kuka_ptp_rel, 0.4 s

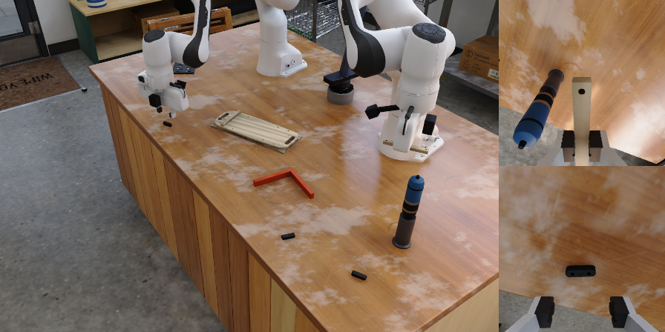R joints -1 34 15 117 -16 32 3, 632 -208 58, -1 0 -100, -37 93 0, 50. L joints 84 49 -122 156 45 64 47, 336 580 253, -1 1 -100, -87 -50 1, 12. Camera 1173 1180 917, -43 -67 -60, -84 55 -2

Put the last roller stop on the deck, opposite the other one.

L: PTP_REL {A1 11.92, A2 -2.08, A3 4.94, A4 1.62, A5 3.80, A6 -4.19, A7 -14.33}
L: GRIP(0.4)
